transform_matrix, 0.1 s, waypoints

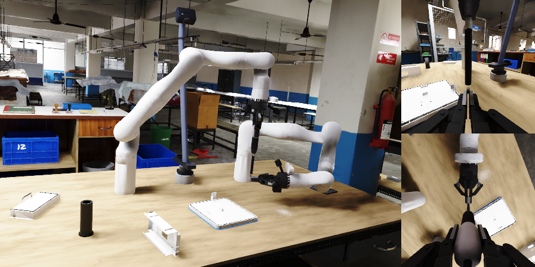R 328 172 326, 0 0 -100, 87 -50 0, 34. L 340 189 108, -50 -86 -5, -86 50 0, 3. Camera 1456 -725 551, -86 47 -18, 47 88 8
right matrix: 0.497 0.868 0.000 0.328 0.868 -0.497 -0.001 0.172 -0.001 0.000 -1.000 0.326; gripper: 0.034
left matrix: -0.024 -0.865 -0.502 0.340 -0.044 0.503 -0.863 0.189 0.999 0.002 -0.050 0.108; gripper: 0.003

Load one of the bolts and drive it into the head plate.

right matrix: 0.496 0.868 0.000 0.332 0.868 -0.496 0.000 0.170 0.000 0.000 -1.000 0.320; gripper: 0.000
left matrix: -0.025 -0.864 -0.503 0.340 -0.045 0.503 -0.863 0.188 0.999 0.001 -0.051 0.107
